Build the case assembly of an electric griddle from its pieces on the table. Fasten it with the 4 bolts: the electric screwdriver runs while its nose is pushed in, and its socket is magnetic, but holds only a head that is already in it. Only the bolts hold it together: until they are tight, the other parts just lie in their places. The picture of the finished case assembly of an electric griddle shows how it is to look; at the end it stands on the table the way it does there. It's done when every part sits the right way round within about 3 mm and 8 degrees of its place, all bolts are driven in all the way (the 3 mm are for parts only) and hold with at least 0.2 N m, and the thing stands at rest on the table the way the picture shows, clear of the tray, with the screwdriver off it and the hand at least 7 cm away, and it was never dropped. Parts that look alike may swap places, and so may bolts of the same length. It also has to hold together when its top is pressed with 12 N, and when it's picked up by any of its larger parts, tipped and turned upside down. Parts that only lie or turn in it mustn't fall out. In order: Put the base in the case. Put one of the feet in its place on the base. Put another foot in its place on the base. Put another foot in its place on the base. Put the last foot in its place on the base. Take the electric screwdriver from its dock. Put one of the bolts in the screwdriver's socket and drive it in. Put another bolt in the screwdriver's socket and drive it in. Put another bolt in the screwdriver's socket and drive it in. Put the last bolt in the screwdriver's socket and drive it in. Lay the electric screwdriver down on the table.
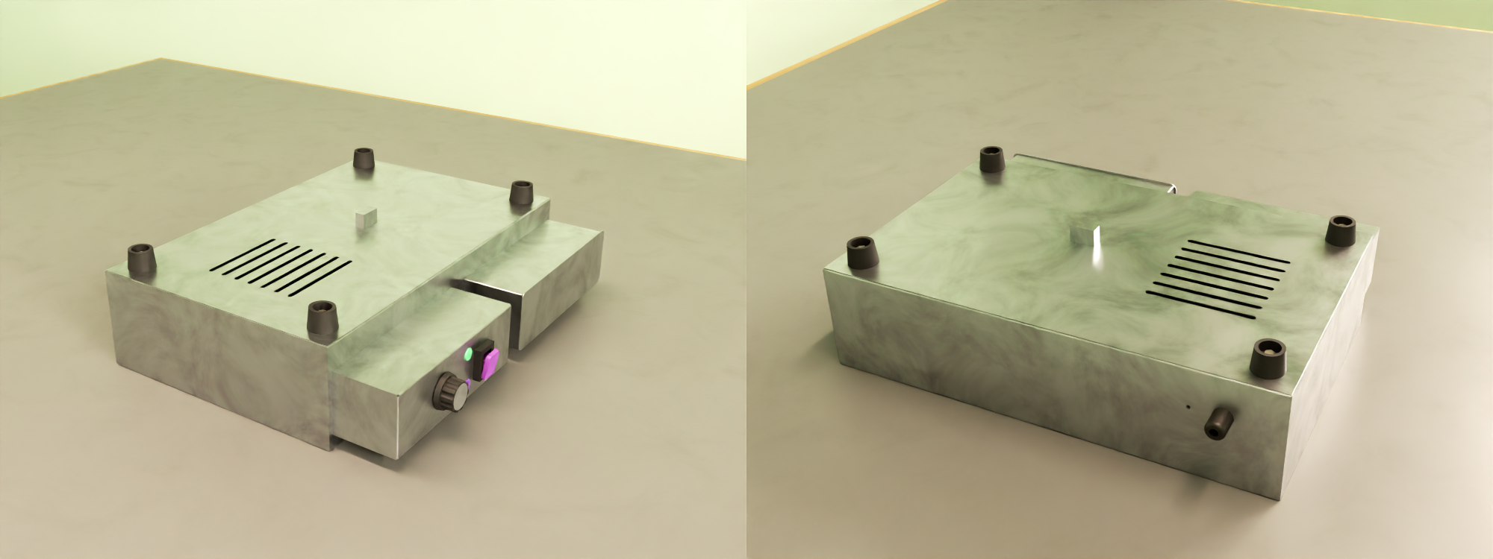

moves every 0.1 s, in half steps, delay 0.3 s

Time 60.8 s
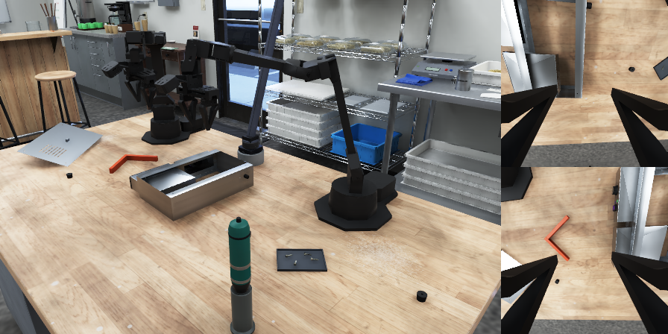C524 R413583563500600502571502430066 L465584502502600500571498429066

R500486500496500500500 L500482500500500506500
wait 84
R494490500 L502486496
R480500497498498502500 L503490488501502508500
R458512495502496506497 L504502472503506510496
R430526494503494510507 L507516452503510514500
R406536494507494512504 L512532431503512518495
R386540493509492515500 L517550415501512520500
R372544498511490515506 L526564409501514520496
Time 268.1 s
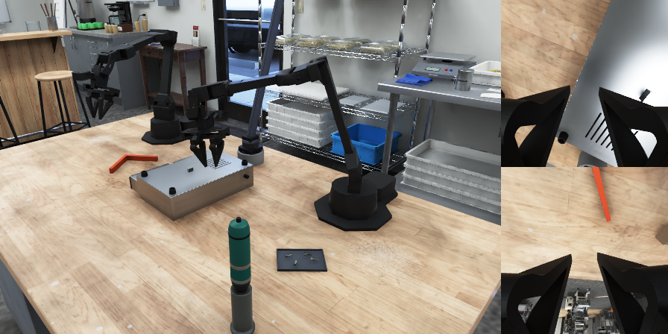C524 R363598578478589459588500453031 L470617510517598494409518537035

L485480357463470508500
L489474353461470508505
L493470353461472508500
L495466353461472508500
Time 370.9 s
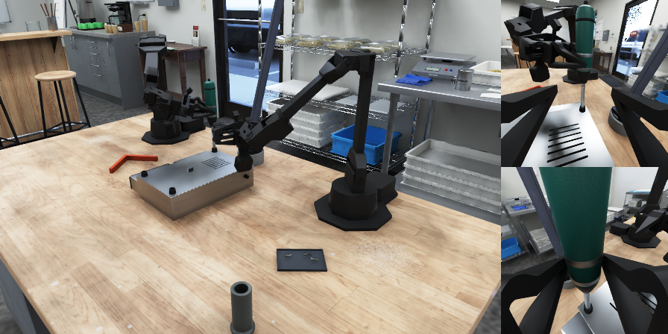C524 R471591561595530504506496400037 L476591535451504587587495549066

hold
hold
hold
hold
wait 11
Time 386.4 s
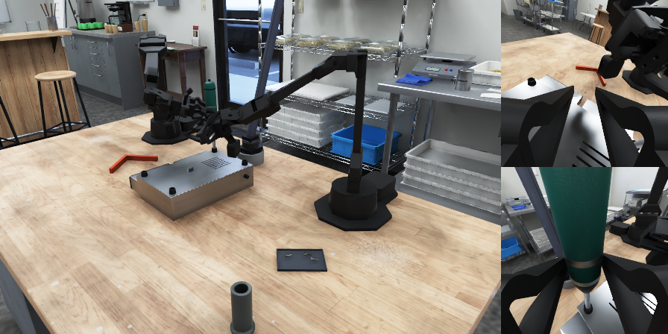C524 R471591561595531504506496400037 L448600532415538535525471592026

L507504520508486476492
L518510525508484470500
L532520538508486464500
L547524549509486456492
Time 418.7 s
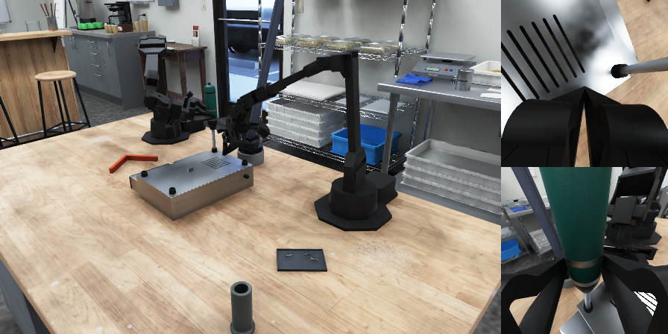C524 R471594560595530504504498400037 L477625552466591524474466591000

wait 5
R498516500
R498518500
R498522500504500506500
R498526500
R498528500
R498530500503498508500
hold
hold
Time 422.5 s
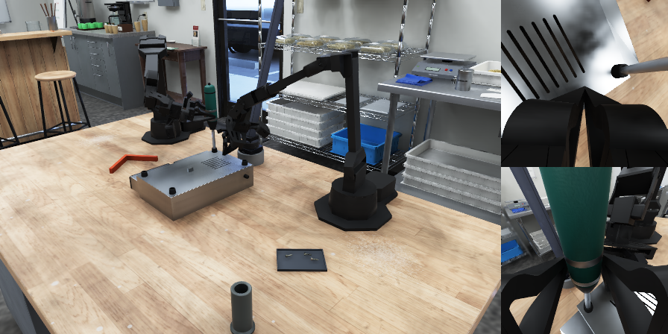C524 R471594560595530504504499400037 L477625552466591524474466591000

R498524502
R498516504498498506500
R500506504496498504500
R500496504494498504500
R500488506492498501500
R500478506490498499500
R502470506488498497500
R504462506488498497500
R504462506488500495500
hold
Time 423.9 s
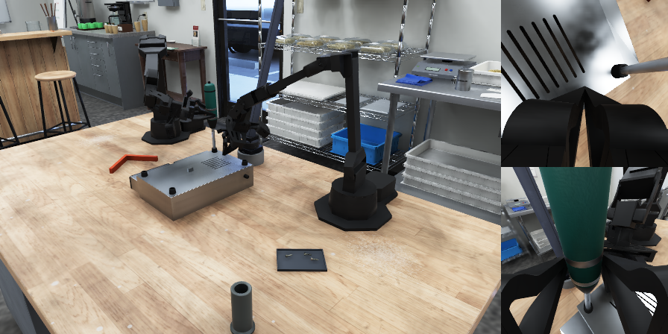C524 R471593561595530504505497400037 L477625552466591524474466591000

hold
hold
hold
hold
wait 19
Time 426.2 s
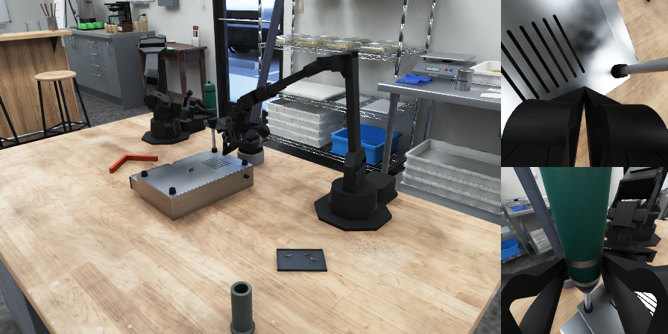C524 R471593561595530504505497400037 L477625552466591524474466591000

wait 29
L511528489
L506520492496500494500
L502510494498500496500
L500498498500500500500
R504464502 L496486500500500502500
R502468502 L494476504502500506500
R502472500494500498500 L490466505503500508500
R500476500 L490464505
R500482498496500498500
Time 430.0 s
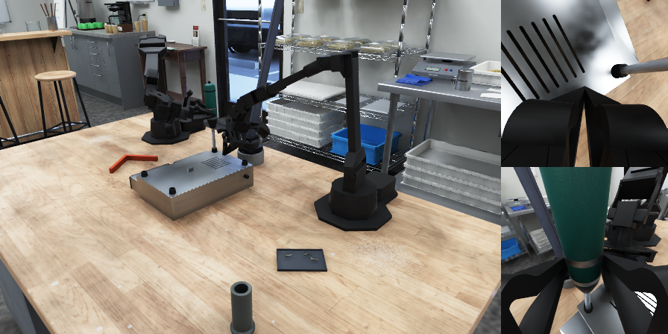C524 R471593561595530504505497400037 L477625552466591524474466591000

R500486498498500500500
R502490498
R500496498500500500500
R500500498500500502500
R500506498502500502500
R500510498
R500512496504500504500
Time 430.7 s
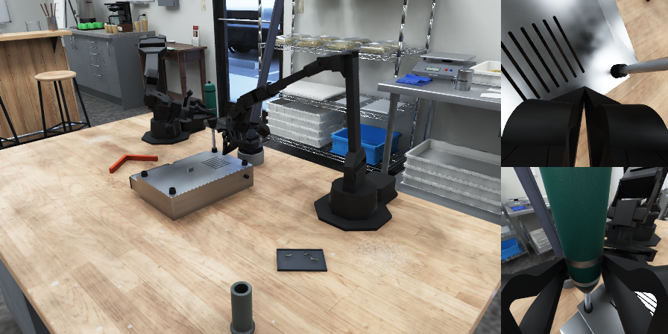C524 R471593561595530504505497400037 L477624552466591524475467591000

R500514496
R498512498504500504500
hold
hold
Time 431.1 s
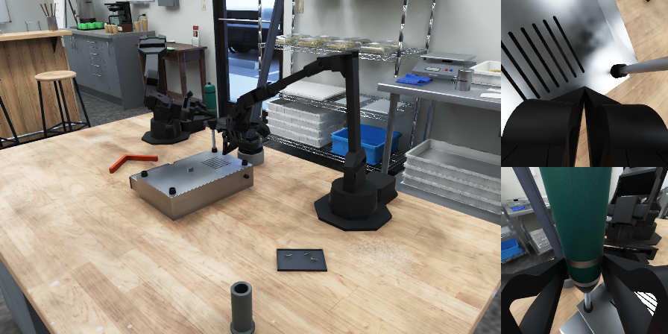C524 R471594560595530504505498400037 L477624552466591524475467591000

hold
hold
hold
hold
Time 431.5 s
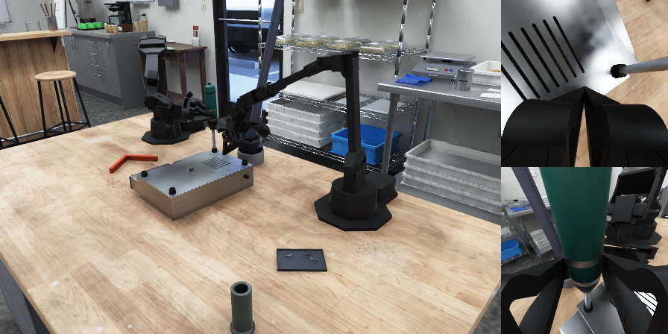C524 R471594560595530504505498400037 L477624552466591524475467591000

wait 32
L492476503504498506500
L496486502502498502500
L502496500500500500500
L506508498500500498500
L508518497498500496500
L510528495496500494500
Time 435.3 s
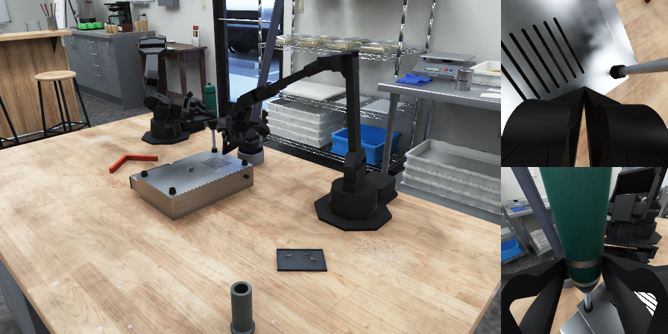C524 R471594560595530504504499400037 L477624552466591524474467591000

L512530493497500492500
hold
hold
hold
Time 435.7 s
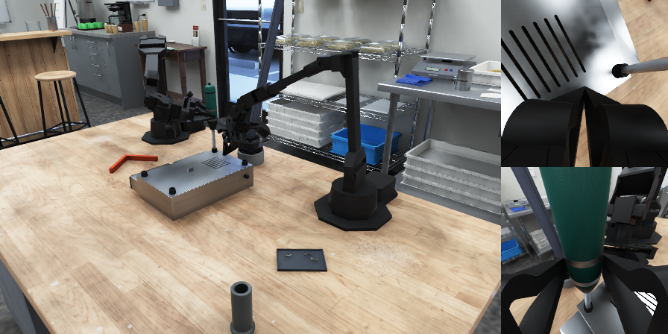C524 R471594560595530504504499400037 L477625551466591523474467591000

hold
hold
hold
R500508500
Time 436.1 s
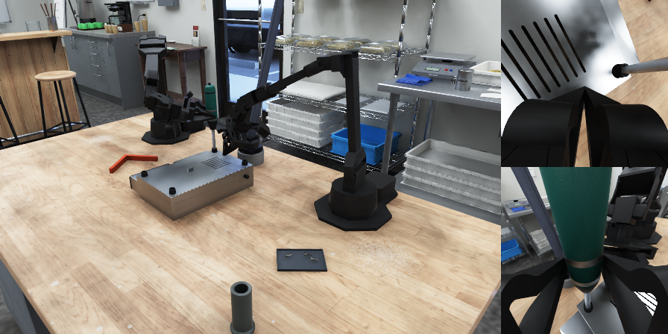C524 R471594560595530504504499400037 L477625551466591524474467591000

R500500502500500502500
R500492502498500502500
R502482504494500500500
R502474504
R502468504492500497500
R502464504490500497500
R502458504488500495500
R502450506486500495500
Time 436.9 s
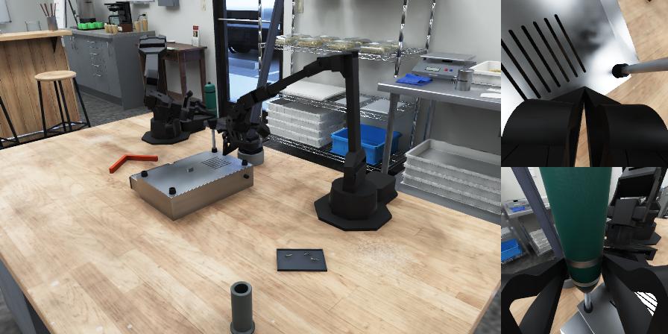C524 R471593560595530504504498400037 L477625551466591524474467591000

R502442506484500493500
R502432506
R500422506
R500412504487500491500
R502406502
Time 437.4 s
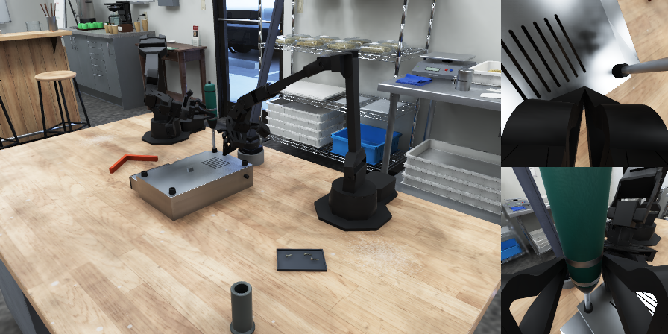C524 R471593561595531504505497400037 L477625551466591524474467591000

R504402502
R502406502
R502416502
hold
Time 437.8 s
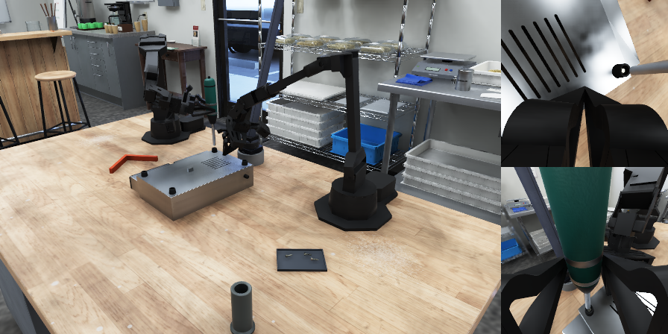C524 R471588561595530504505496400037 L477625551466591524474467591000

hold
R502446504
hold
hold
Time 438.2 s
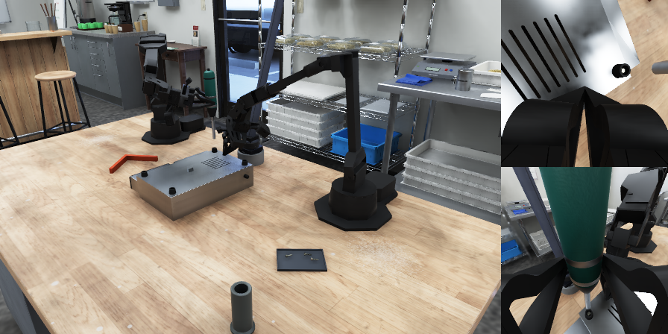C524 R471582561596529503505496400037 L477625551466591524474467591000

hold
hold
hold
hold
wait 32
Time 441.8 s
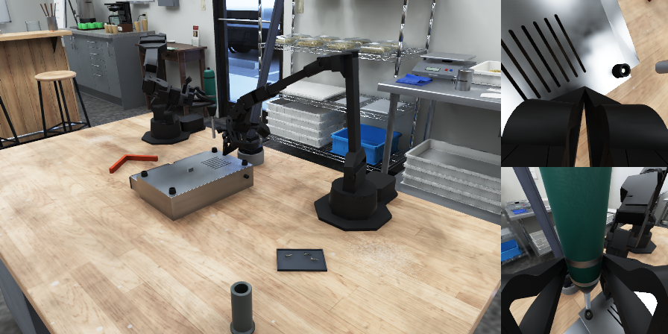C524 R471582561596529503505495400037 L477625551466591524474467591000

hold
hold
hold
hold
hold
hold
hold
hold
hold
hold
hold
hold
hold
hold
L512530493495500492500
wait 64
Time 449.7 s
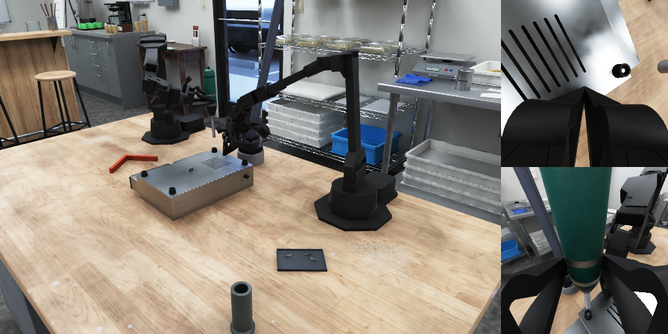C524 R471581561596529503505495400037 L477625551466591524474467591000

hold
hold
hold
hold
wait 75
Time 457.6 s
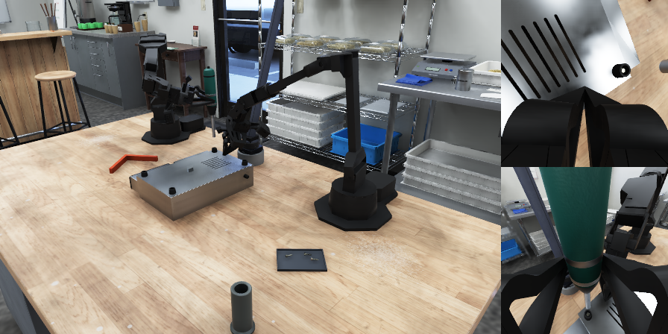C524 R471581561596529503505494400037 L477625551466591524474467591000

hold
hold
hold
hold
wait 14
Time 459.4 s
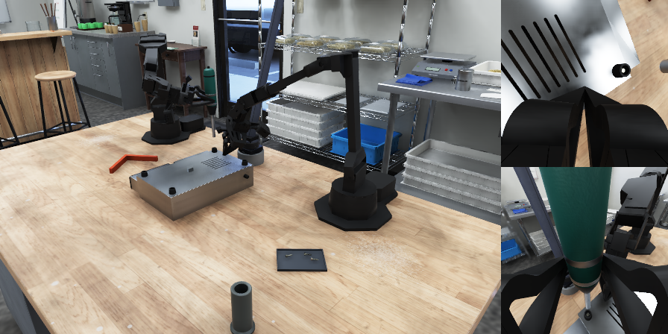C524 R471581561596529503505494400037 L477625551466591524474467591000

hold
hold
hold
hold
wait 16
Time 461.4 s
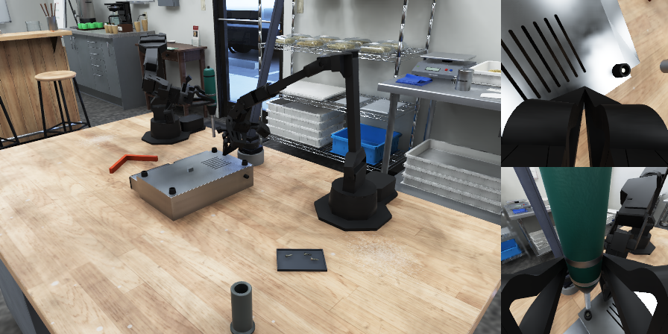C524 R471581561596529503505494400037 L477625551466591524474467591000

hold
hold
hold
hold
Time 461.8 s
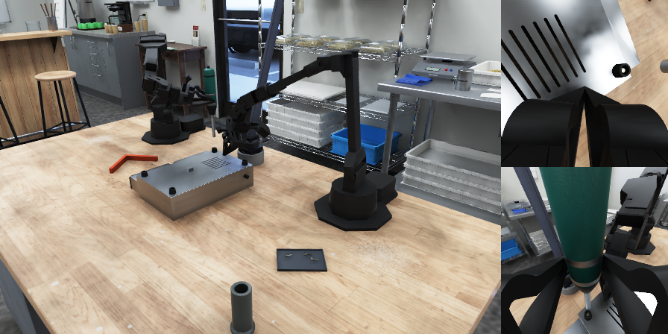C524 R471581561596529503505494400037 L477625551466591524474467591000

hold
hold
hold
hold
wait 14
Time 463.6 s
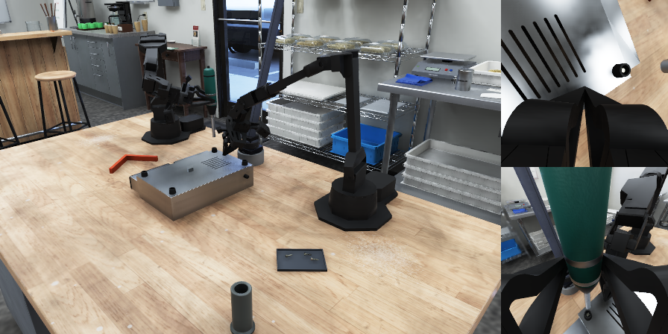C524 R471581561596529503505494400037 L477625551466591524474467591000

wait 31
L512526493
L508512497498500496500
L502494498500500502500
L496474502504500506500
L492456501505500510514
L490444503507498510507
L488438499507496510506
L489430491510488507500
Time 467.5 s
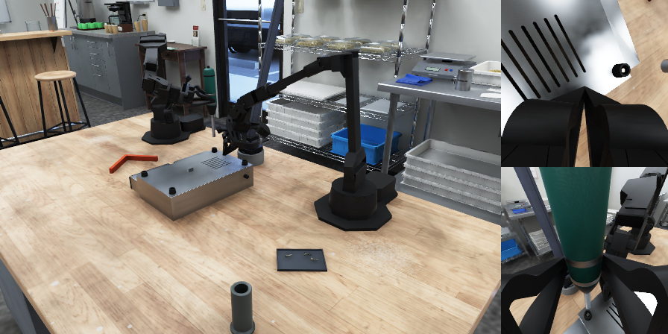C524 R471580561596529503505494400037 L477625551466591524474467591000

L487428479512478503504
L495438458516462497500
L502452438519446491500
L509462422521434489500
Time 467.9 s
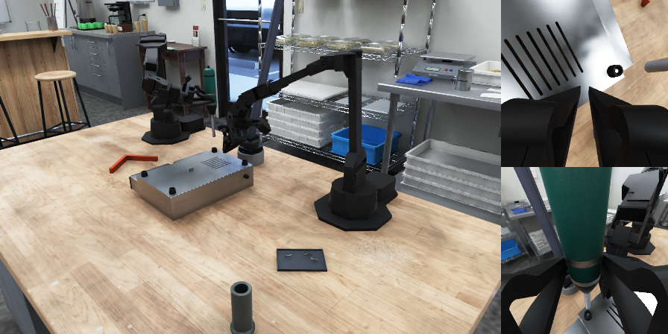C524 R471580561596529503505494400037 L477621551465590524473465590010

L515472415523428485504
L520472413525424486500
L523472415525422488500
L527472418525422488500
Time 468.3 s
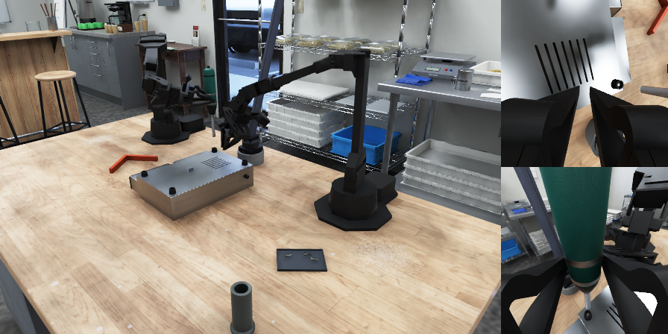C524 R471580561596529503505494400037 L477616543464591522449461577012

L529476422525424488503
L529478424525424490500
L529484426525422490500
L524488431525420490500
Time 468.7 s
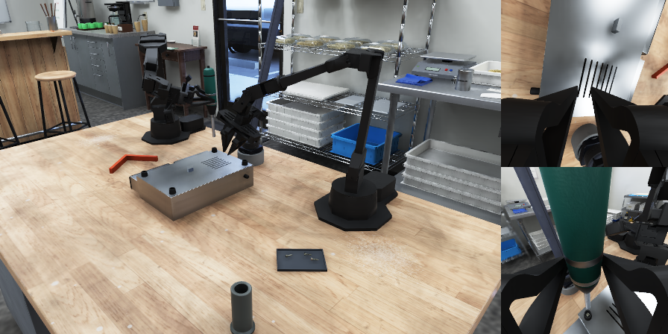C524 R471580561596529503505494400037 L481614530465592518419460542016

L516492437525420490500
L508500440523420489500
L500508444523420489505
L498508444523420489500
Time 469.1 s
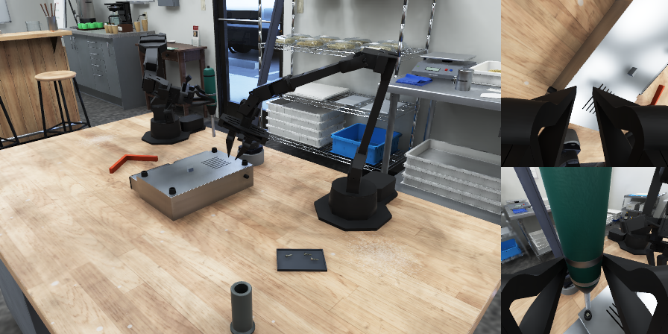C524 R471580561596529503505494400037 L486613518465593515406465499019

L496508442523420491500
L498508442523420491497
L498510442523420491500
L500512444523420491500
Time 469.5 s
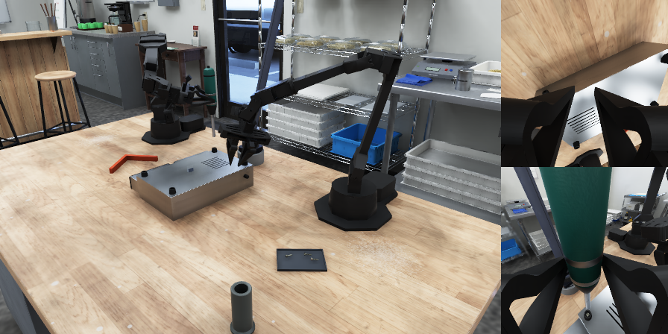C524 R471580561596529503505494400037 L487615509466594511415475453024

L500512444522418493500
L502512444522418493500
L502510444522418493500
L504510444522420493505
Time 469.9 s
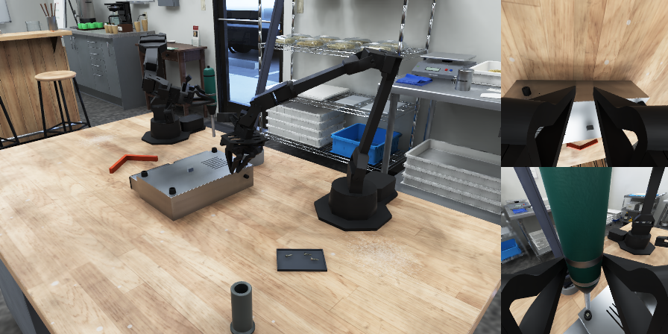C524 R471580561596529503505494400037 L487617500468594508444487418021

L506510444522418495500
L510510444522418495500
L511510447522418495500
L511510447520418495500
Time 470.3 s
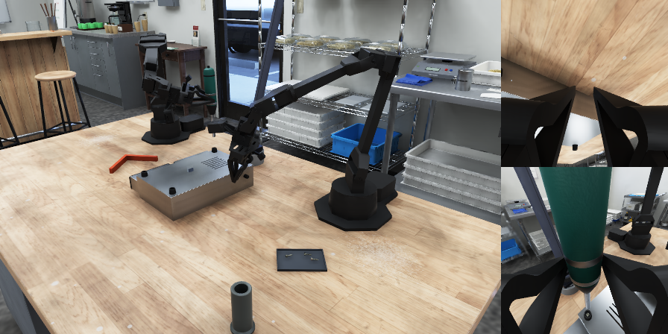C524 R471580561596529503505494400037 L487620492469595505486501401026

L513512447520418495500
L513512447520420497503
L516512445520420497500
L514510445520418497496
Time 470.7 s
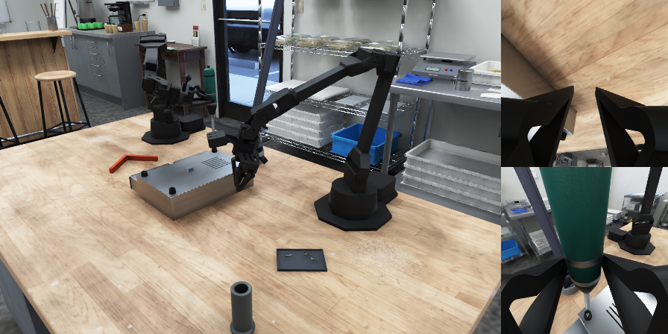C524 R471580561596529503505494400037 L489622483471596503532512406026

L515510447520418497500
L517510451520418497500
L519510451518418499500
L521510453518416499500
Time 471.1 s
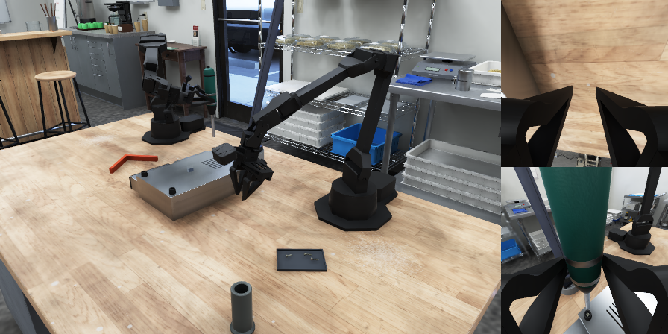C524 R471580561596529503505494400037 L492624475473596501570520432025

L521512453518418499500
L525514453518418499505
L525514455518418499500
L527514456518416499500
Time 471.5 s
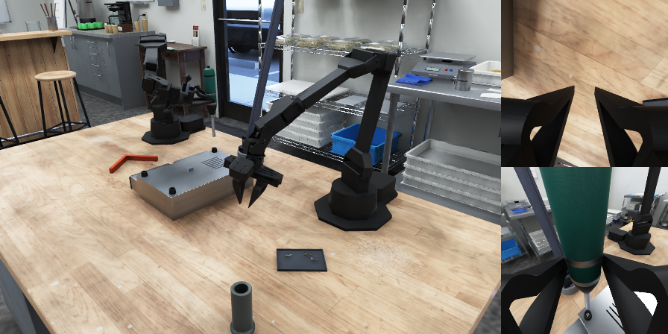C524 R471580561596529503505494400037 L495626468474597499593524473025

L527512458518418499500
L527510458516418499500
L527510458516418501500
L529510460516416501500
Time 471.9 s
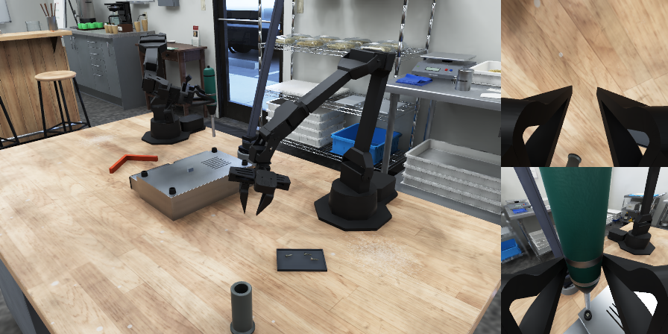C524 R471580561596529503505494400037 L499629461477597498595523521030

L531512460516416501503
L533512460516416501500
L533510460516418501496
L532510462516418501500
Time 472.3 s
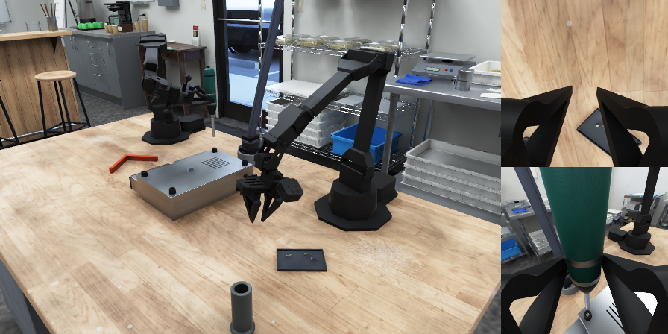C524 R471580561596529503505494400037 L504631455478598497575519563030

L532508466516418501497
L534508466516416501500
L536508468514416501500
L538508468514416501500
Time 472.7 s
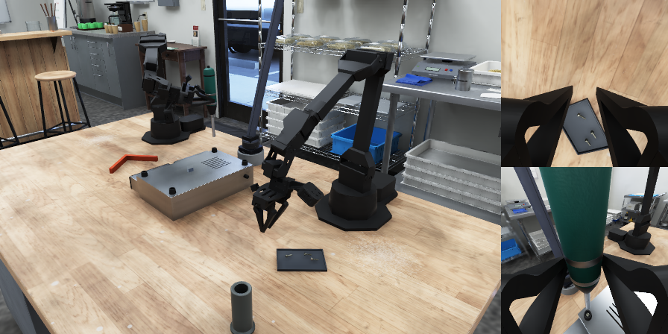C524 R471580561596529503505494400037 L509633449480598496538511592028

L538510470514418501500
L536508472514424501500
L532506476512430501500
L525504482510444501500
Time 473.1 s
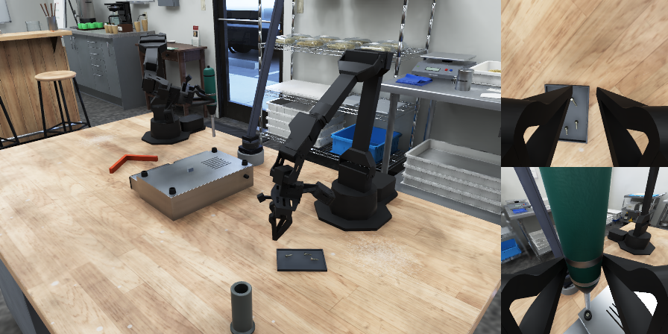C524 R471580561596529503505494400037 L514634444482598496492503600029

L519504487506460500500
L513504491504476500500
L506502494
hold
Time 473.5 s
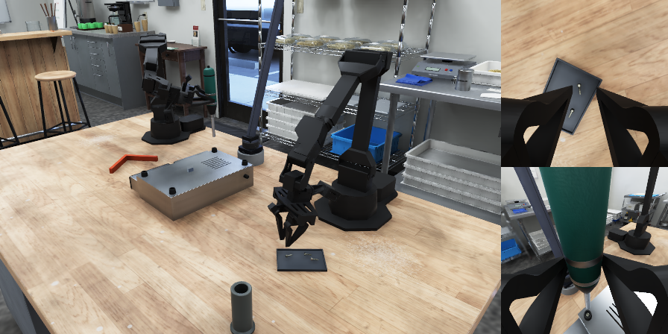C524 R471580561596529503505494400037 L520636440484599496453496588029

hold
hold
hold
hold
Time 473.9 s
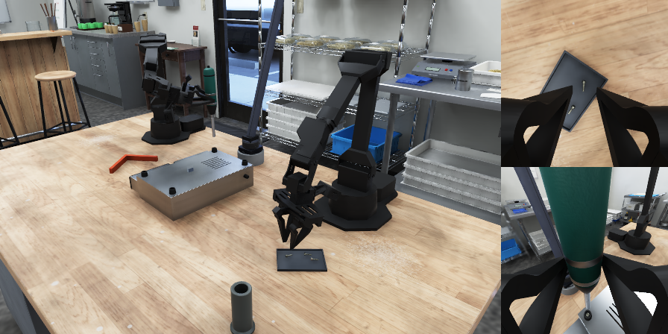C524 R471580561596529503505494400037 L521636439485599497445494583029

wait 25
L500498498498498502481
L500504496
L502514496
L502524496
L504532496
L502530496
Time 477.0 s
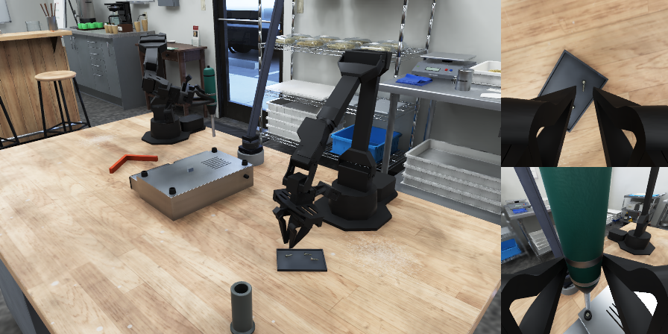C524 R471580561596529503505494400037 L521637440484599496445494583016

L502526498
hold
L500508498
hold
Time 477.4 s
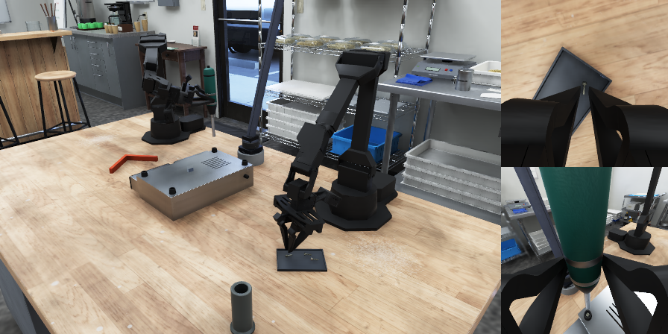C524 R471580561596529503505494400037 L522641439484599496445495583010

hold
hold
hold
L500498498
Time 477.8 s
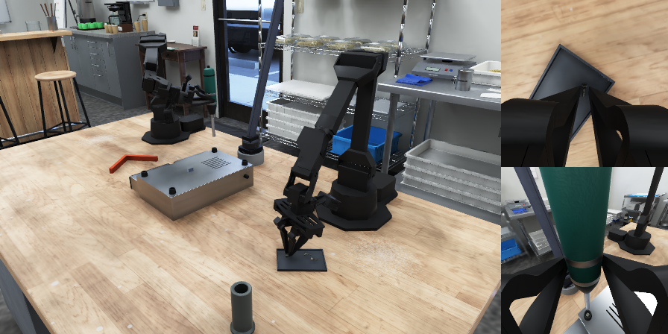C524 R471580561596529503505494400037 L522643439484599496445495583010

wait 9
L498498496
L498498494
L499500492
L497500490
hold
L495496492498500502490
hold
